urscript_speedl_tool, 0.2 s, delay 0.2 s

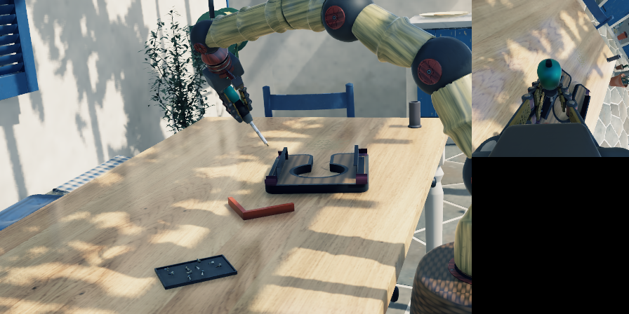R -15 378 1883, 25 78 57, 82 -48 31, 30. Base. Camera 591, -2 26 96, 100 8 0

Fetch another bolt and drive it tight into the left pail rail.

speedl(in_tool([0.082, 0.132, 0.121, -0.10, 0.10, 1.09]), a=5)
rq_move(255)
set_base([0.000, 0.000, 0.00])
